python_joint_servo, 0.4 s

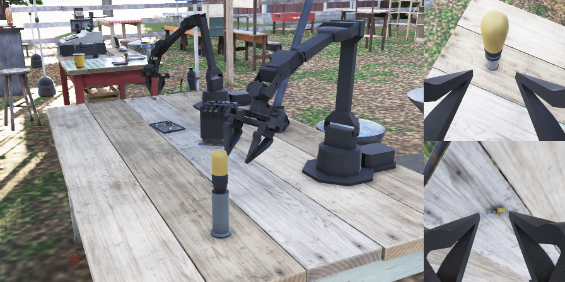R joints -59 14 110 13 60 61, 283 -765 40, 14 15 -98, -79 61 -2, 42. L joints -21 -2 108 2 42 -2, 476 627 174, 50 17 -85, 34 -94 1, 61. Camera 897 1484 525, -36 -88 -31, -92 39 -2
right.servo_j([-1.035, 0.239, 1.919, 0.234, 1.051, 1.069])
right.gripper.move(0.042)
left.servo_j([-0.370, -0.036, 1.889, 0.026, 0.733, -0.033])
left.gripper.move(0.061)

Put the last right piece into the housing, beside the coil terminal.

right.servo_j([-1.043, 0.246, 1.928, 0.255, 1.049, 1.125])
